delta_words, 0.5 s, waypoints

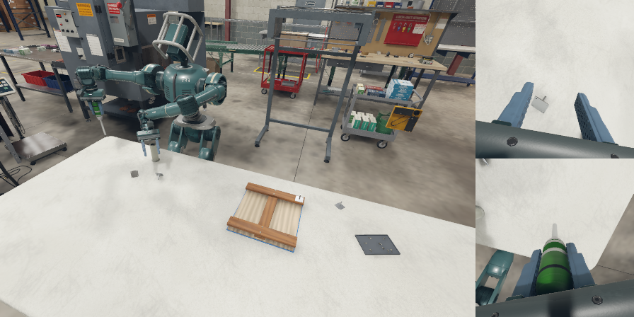R -746 537 1190, 0 100 0, -98 0 -17, 31. L -423 680 1017, 26 72 -65, -93 0 -36, 56. Base. Camera 1595, 2 56 82, 100 -4 0

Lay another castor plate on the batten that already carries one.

R up 1 close 31 L right 0 B500441501
